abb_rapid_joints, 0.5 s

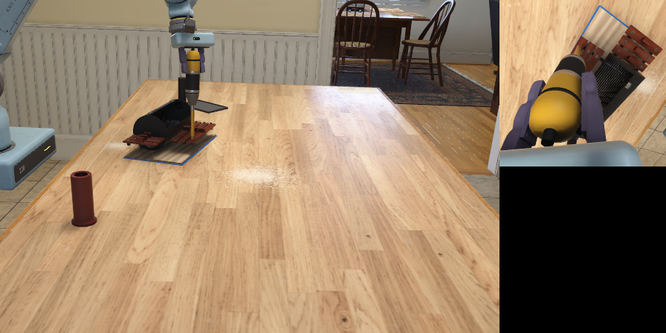R joints 4 28 11 85 -47 75 -126, 623 -25 226, 14 -30 -94, -85 -52 4, 36. Torso joints 404. Base. Camera 832 -1459 488, -3 94 -34, 100 4 3
MoveAbsJ [3.9,28.2,11.2,84.7,-47.3,74.9,-126.3], vmax, fine, tool0;
g_MoveTo 35.7;
Set_torso [404.0];
Set_base [0.0,0.0,0.0];

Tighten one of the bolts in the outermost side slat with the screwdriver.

MoveAbsJ [4.0,28.7,11.1,85.6,-47.2,73.3,-125.1], vmax, fine, tool0;
g_MoveTo 0.1;
